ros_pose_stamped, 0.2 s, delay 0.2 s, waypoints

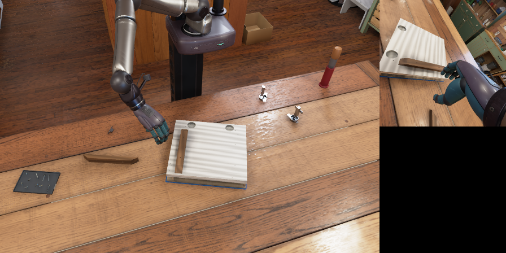R 546 -319 152, -1 1 -100, 75 66 0, 59, tips 15 10 125, 21 84 125, 4 84 126, -13 84 121, -28 86 109. Base. Camera 1367 -459 1087, -64 21 -74, 30 95 1
pose: {position: {x: 0.5460, y: -0.3191, z: 0.1519}, orientation: {x: -0.415, y: -0.910, z: -0.001, w: 0.005}}
gripper: {position: 0.0588}
thumb: {thumb_x: 0.0149, thumb_y: 0.0101, thumb_z: 0.1245}
index: {index_x: 0.0213, index_y: 0.0838, index_z: 0.1255}
middle: {middle_x: 0.0038, middle_y: 0.0839, middle_z: 0.1257}
ring: {ring_x: -0.0128, ring_y: 0.0844, ring_z: 0.1212}
little: {little_x: -0.0275, little_y: 0.0861, little_z: 0.1091}
base: {forward: 0.0000, left: 0.0000, turn_left: 0.000}

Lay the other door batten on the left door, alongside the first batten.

pose: {position: {x: 0.5277, y: -0.3808, z: 0.1371}, orientation: {x: -0.565, y: -0.825, z: 0.001, w: 0.006}}
gripper: {position: 0.0616}
thumb: {thumb_x: 0.0149, thumb_y: 0.0083, thumb_z: 0.1245}
index: {index_x: 0.0212, index_y: 0.0843, index_z: 0.1255}
middle: {middle_x: 0.0038, middle_y: 0.0845, middle_z: 0.1257}
ring: {ring_x: -0.0127, ring_y: 0.0850, ring_z: 0.1212}
little: {little_x: -0.0278, little_y: 0.0878, little_z: 0.1094}
base: {forward: 0.0002, left: -0.0002, turn_left: 0.000}
